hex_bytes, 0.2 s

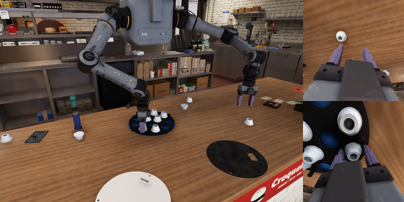R -53 571 961, 0 100 0, -7 0 -100, 62. L 573 450 1037, 0 100 0, -100 0 -1, 62. Base. Camera 597, 0 38 92, 100 0 0

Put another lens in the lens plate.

7F97F87418008008005857EC7B07818008018723CF800800800
